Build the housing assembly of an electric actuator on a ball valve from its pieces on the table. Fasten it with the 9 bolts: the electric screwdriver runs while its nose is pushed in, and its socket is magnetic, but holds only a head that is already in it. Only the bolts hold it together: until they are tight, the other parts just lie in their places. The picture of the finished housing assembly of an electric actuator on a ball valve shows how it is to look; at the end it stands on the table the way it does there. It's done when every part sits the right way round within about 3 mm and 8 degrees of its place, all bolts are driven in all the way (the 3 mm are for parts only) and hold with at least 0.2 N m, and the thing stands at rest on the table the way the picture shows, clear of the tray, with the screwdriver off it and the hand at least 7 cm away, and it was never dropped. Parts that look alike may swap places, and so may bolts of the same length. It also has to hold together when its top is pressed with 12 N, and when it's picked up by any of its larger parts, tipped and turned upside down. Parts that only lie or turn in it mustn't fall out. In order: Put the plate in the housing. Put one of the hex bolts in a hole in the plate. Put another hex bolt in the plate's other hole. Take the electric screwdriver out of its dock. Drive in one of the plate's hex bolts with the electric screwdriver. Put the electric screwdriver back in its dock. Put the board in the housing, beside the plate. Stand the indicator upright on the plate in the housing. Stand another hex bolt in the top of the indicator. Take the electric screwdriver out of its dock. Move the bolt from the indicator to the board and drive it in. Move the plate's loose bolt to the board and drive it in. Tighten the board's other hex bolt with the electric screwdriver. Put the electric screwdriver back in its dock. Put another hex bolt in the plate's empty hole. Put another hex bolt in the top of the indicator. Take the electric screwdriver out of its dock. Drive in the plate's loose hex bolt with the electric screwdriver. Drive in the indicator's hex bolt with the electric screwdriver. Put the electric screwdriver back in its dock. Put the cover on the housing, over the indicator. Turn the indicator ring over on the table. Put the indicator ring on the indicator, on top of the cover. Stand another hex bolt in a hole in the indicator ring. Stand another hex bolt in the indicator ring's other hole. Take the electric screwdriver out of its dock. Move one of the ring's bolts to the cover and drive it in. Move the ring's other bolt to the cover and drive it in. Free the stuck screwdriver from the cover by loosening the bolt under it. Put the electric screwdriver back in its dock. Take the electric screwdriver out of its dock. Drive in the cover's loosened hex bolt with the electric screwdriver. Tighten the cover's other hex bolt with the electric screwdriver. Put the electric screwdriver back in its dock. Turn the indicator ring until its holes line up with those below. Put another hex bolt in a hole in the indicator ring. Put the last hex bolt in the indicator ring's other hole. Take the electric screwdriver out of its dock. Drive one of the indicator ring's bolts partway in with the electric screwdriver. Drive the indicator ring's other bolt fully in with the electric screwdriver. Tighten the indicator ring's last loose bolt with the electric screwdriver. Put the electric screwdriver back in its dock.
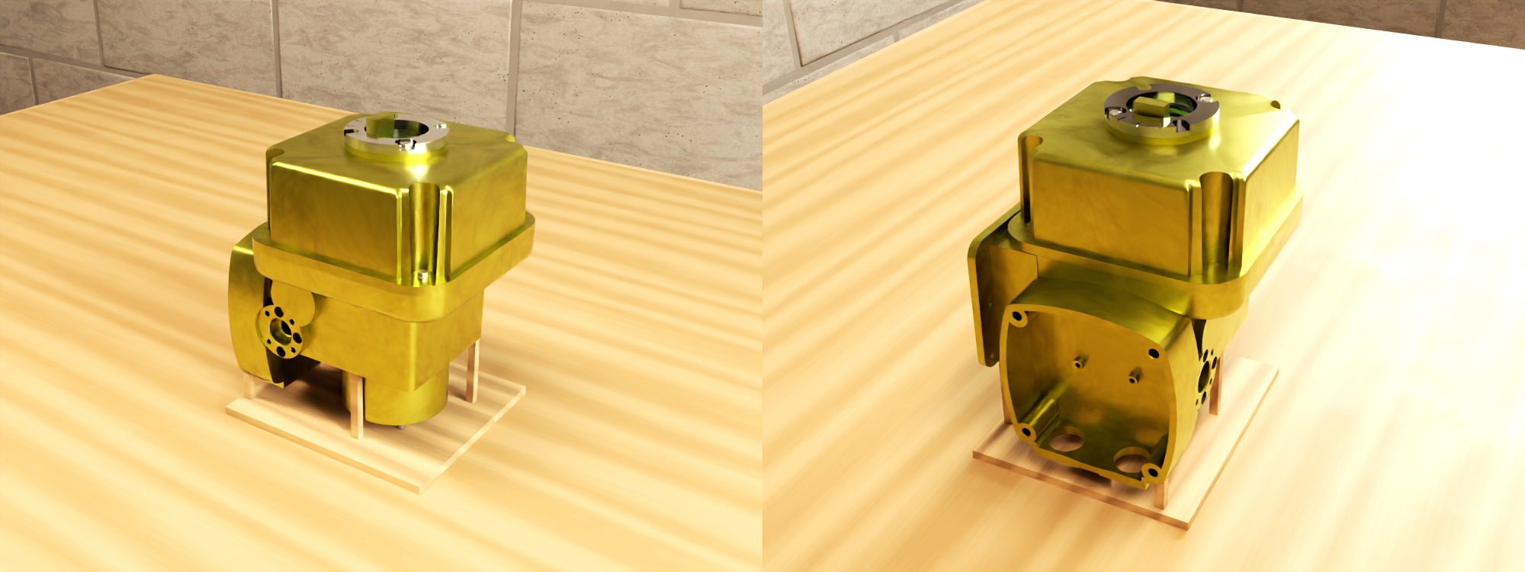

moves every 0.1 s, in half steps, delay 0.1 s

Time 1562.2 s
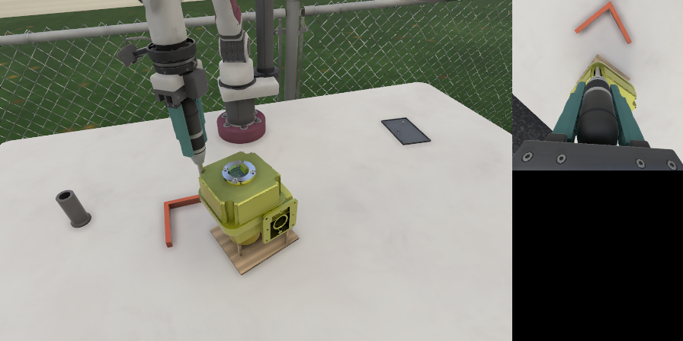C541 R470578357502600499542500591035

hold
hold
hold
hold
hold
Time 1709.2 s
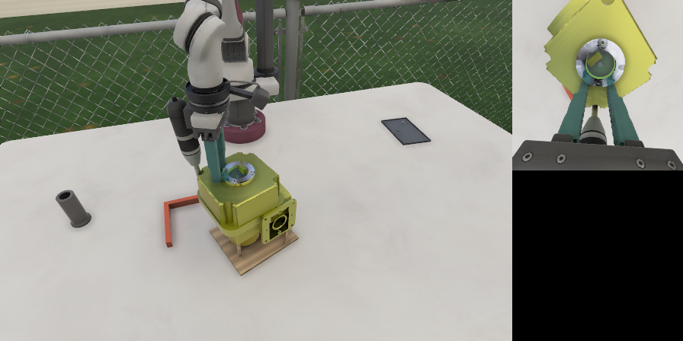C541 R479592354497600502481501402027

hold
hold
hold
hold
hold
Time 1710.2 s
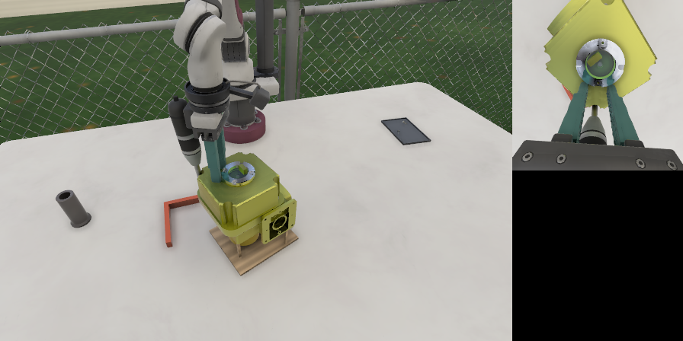C541 R479592354498600502481501402028

hold
hold
hold
hold
hold
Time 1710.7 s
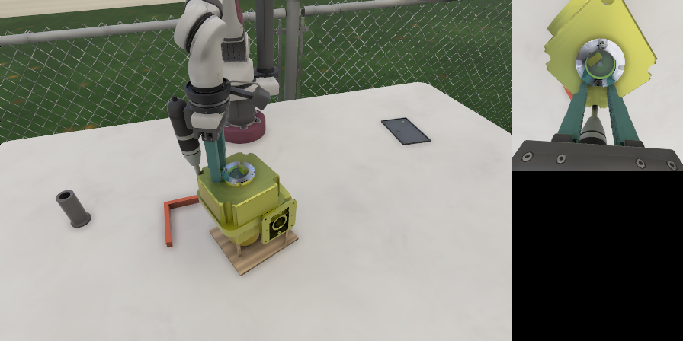C541 R479592354497600502481501402028

hold
hold
hold
hold
hold
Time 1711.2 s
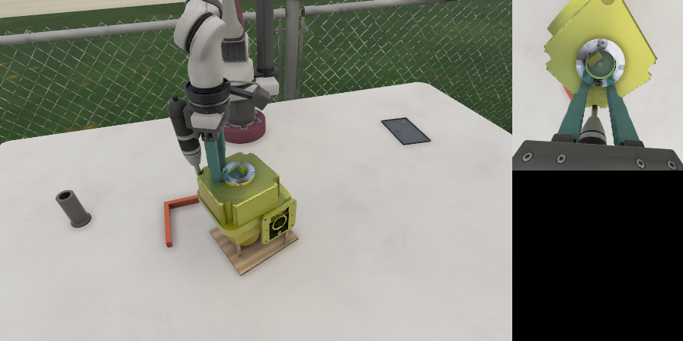C541 R479592354497600502481501402028

hold
hold
hold
hold
hold
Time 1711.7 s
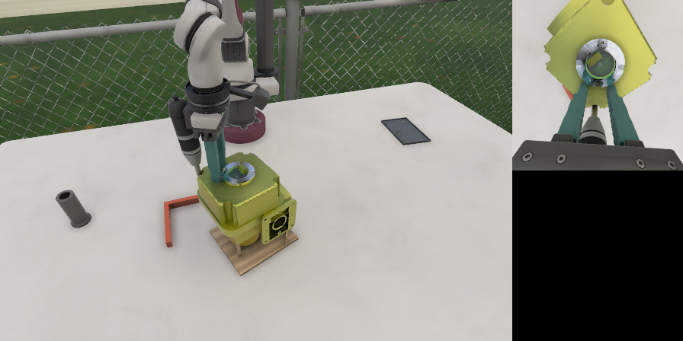C541 R479592354497600502481501402028

hold
hold
hold
hold
hold
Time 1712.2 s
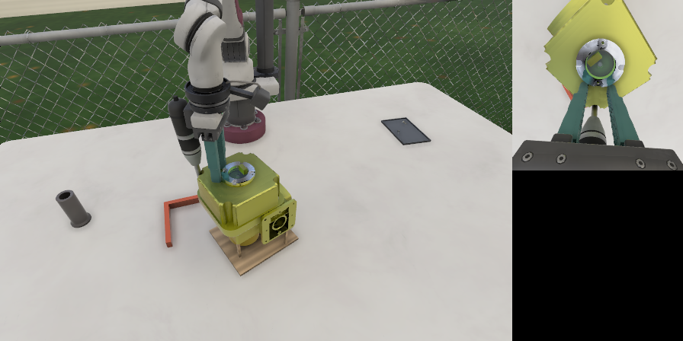C541 R479592354497600502481501402028

hold
hold
hold
hold
hold
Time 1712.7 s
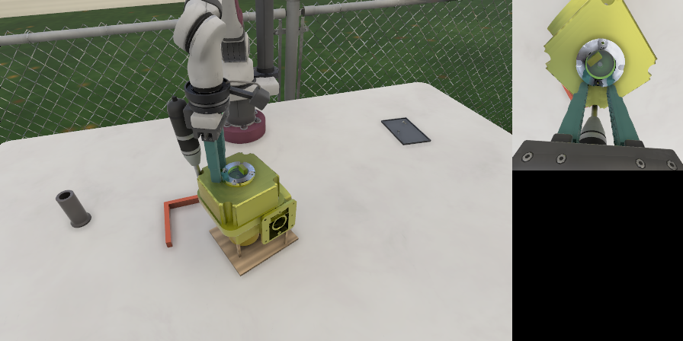C541 R479592354497600502481501402028

hold
hold
hold
hold
hold
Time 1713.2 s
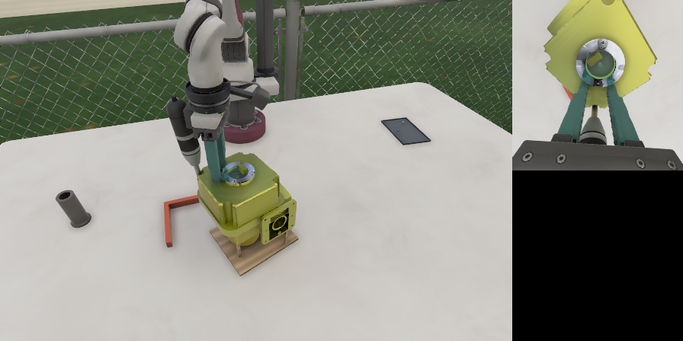C541 R479592354497600501481501402028

hold
hold
hold
hold
hold
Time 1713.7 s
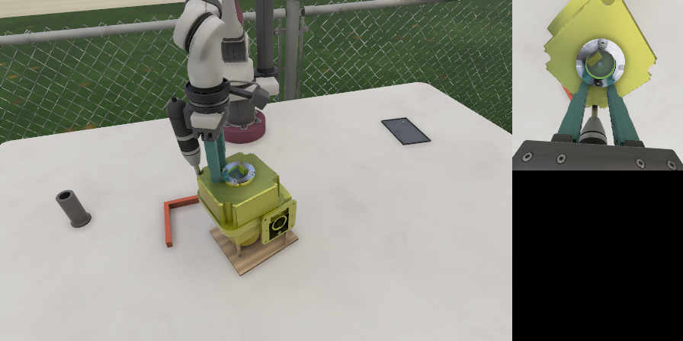C541 R479592354497600501481501402028

hold
hold
hold
hold
hold
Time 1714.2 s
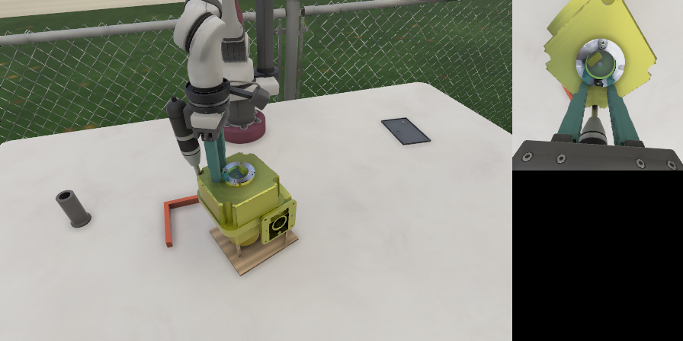C541 R479592354497600501481501402028

hold
hold
hold
hold
hold
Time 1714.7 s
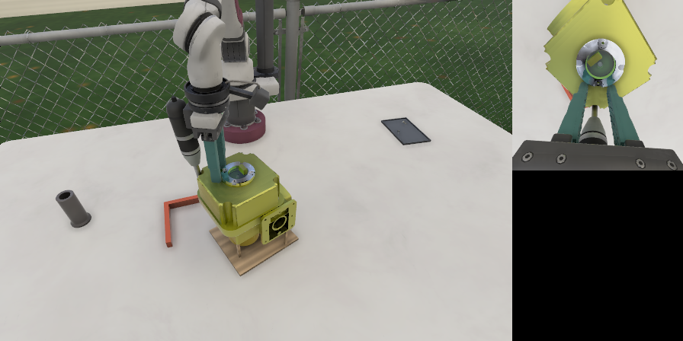C541 R479592354498600501481501402028

hold
hold
hold
hold
hold
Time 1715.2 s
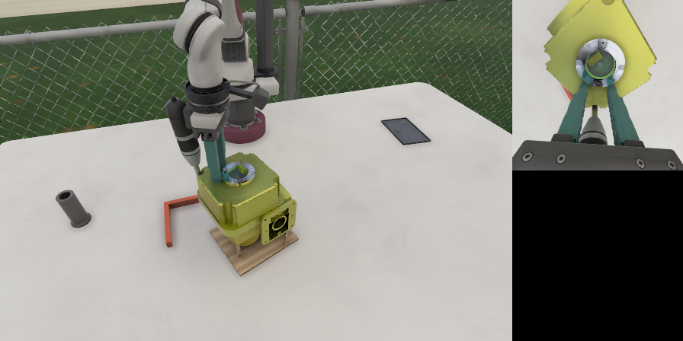C541 R479592354498600501481501402028

hold
hold
hold
hold
hold
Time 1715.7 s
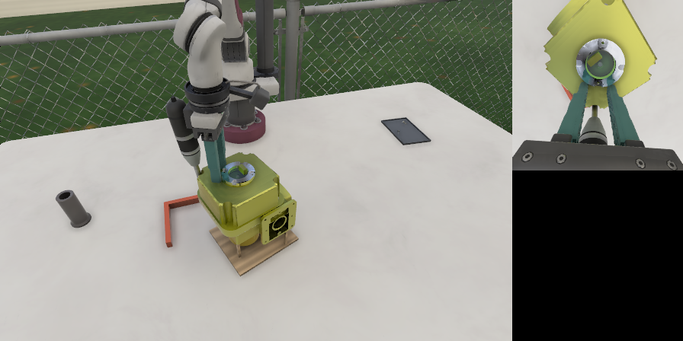C541 R479592354498600501481501402028

hold
hold
hold
hold
hold
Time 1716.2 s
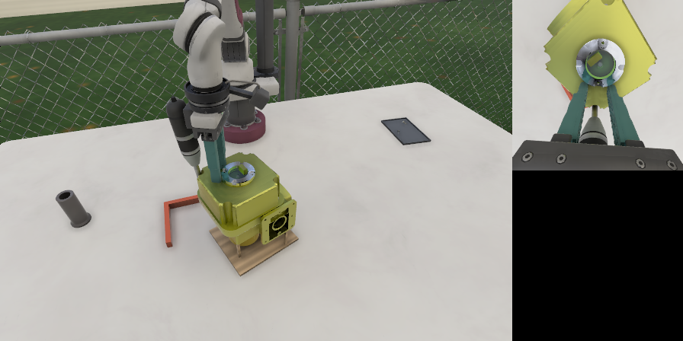C541 R479592354498600501481501402028

hold
hold
hold
hold
hold
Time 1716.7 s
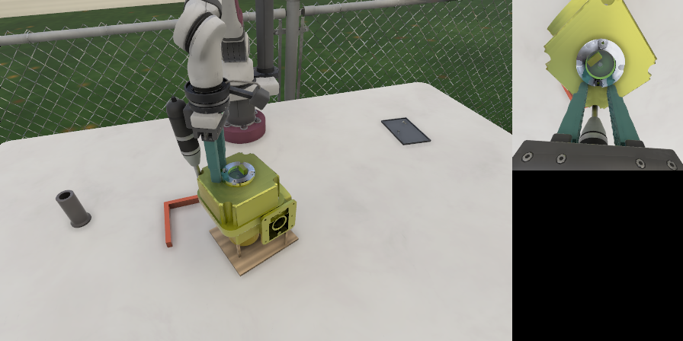C541 R479592354498600501481501402028

hold
hold
hold
hold
hold
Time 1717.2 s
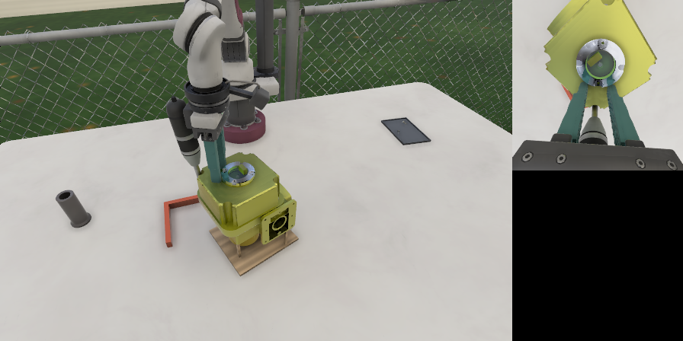C541 R479592354498600501481501402028

hold
hold
hold
hold
hold
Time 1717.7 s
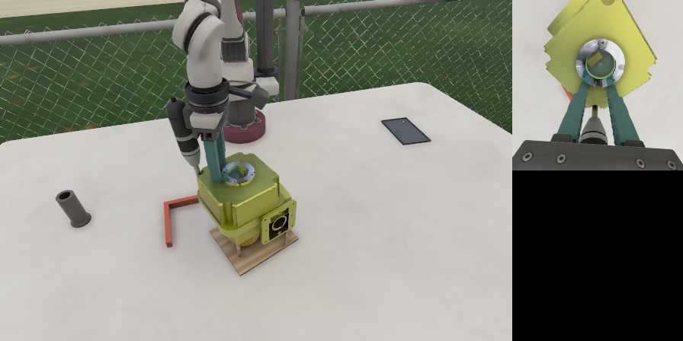C541 R479592354498600501481501402028

hold
R513518502502498474500
R513518502501498472500
R514518501501498472500
hold
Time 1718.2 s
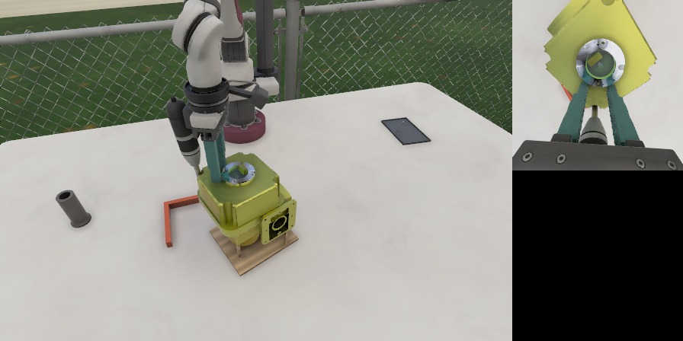C541 R479592354499600501481501402028

R515518503501498472500
hold
hold
hold
hold
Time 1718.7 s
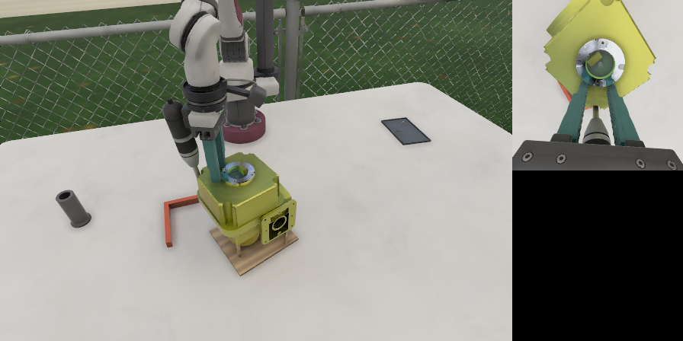C541 R479592354501600499481499402028

hold
hold
hold
hold
hold
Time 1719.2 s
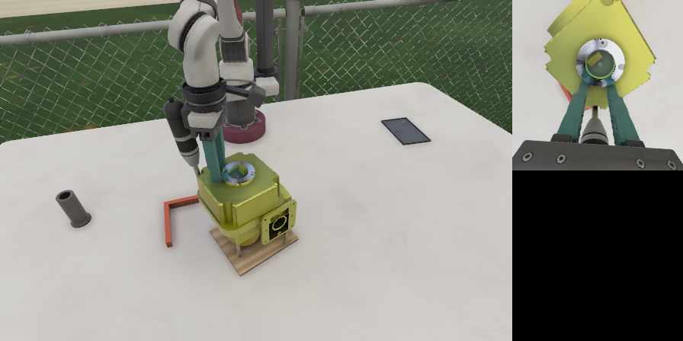C541 R479592354500600500481500402028

hold
hold
hold
hold
hold
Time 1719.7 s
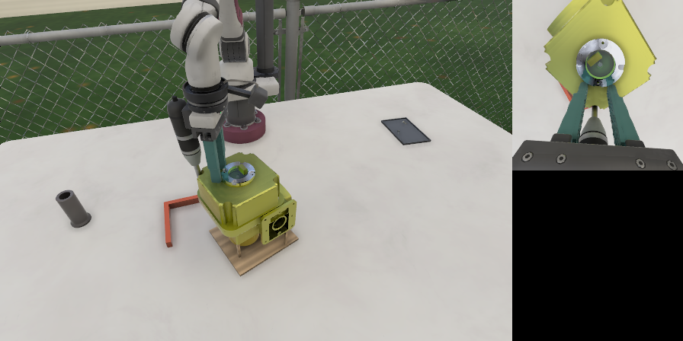C541 R479592354499600500481500402028

hold
hold
hold
hold
hold
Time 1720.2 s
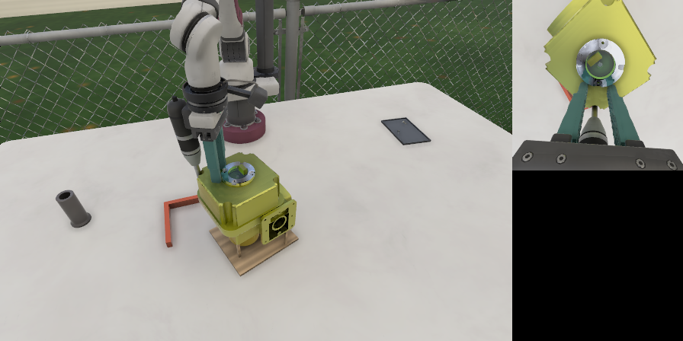C541 R479592354499600500481500402028

hold
hold
hold
hold
hold
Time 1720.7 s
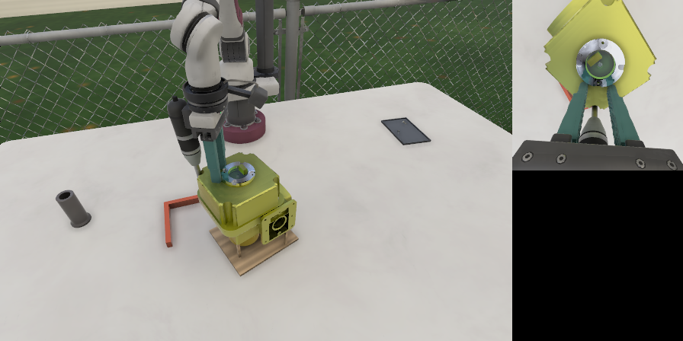C541 R479592354499600500481500402028

hold
hold
hold
hold
hold
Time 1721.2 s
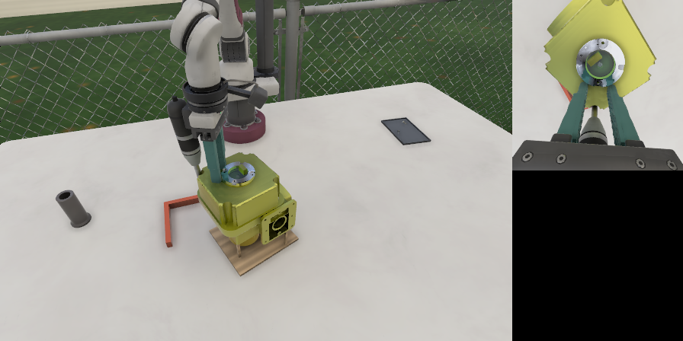C541 R479592354499600500481500402028

hold
hold
hold
hold
hold
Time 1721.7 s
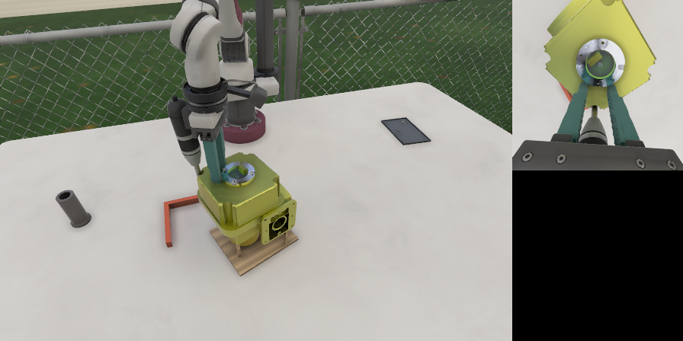C541 R479592354499600500481500402028

hold
hold
hold
hold
hold
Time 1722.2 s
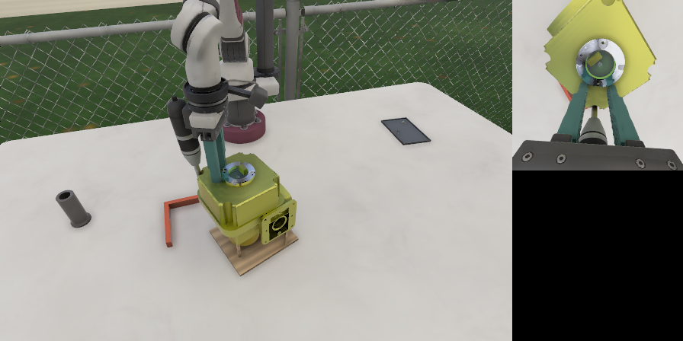C541 R479592354499600500481500402028

hold
hold
hold
hold
hold
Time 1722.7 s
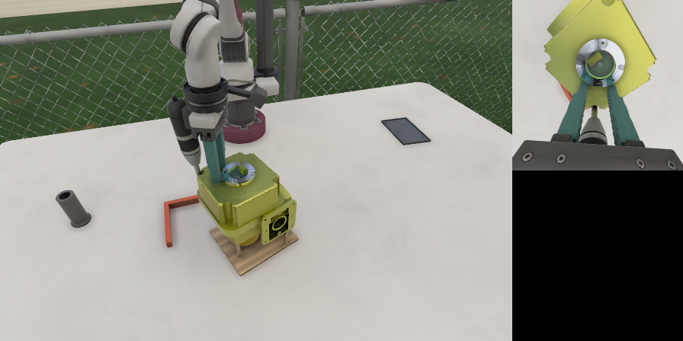C541 R479592354499600500481500402028

hold
hold
hold
hold
hold
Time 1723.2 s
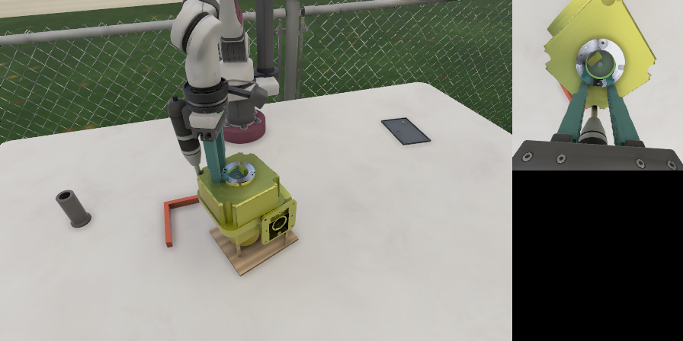C541 R479592354499600500481500402028

hold
hold
hold
hold
hold
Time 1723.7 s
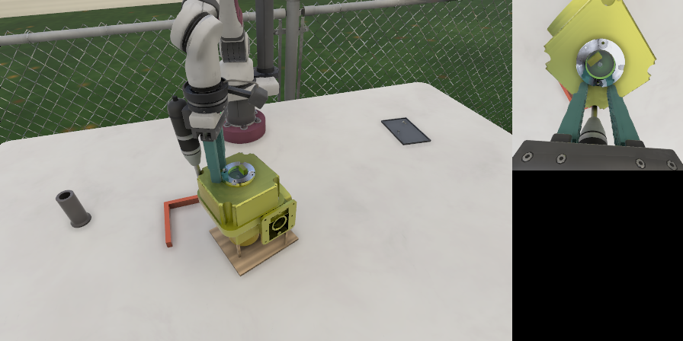C541 R479592354499600500481500402028

hold
hold
hold
hold
hold
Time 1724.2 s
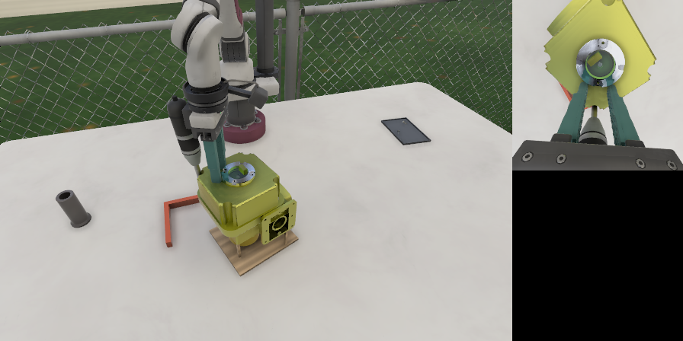C541 R479592354499600500482500402028

hold
hold
hold
hold
hold
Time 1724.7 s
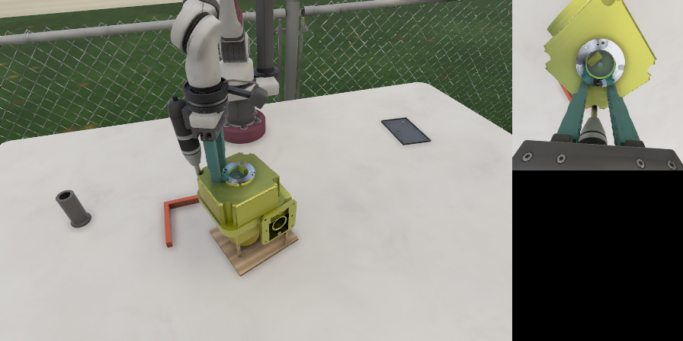C541 R479592354499600500481500402028

hold
hold
hold
hold
hold
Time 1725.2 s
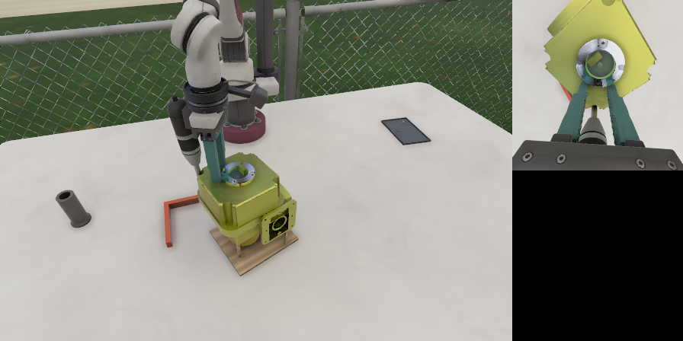C541 R479592354499600501482500402028

hold
hold
hold
hold
hold
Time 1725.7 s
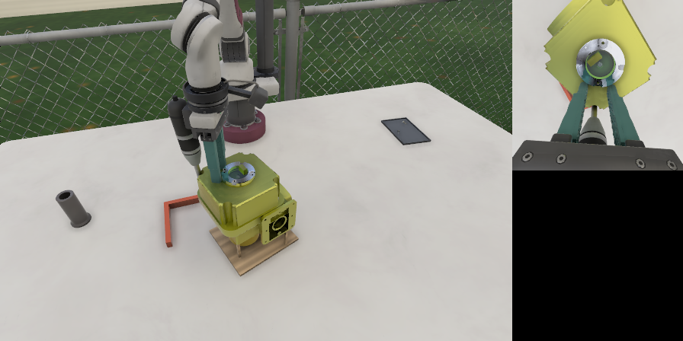C541 R479592354499600501482500402028

hold
hold
hold
hold
hold
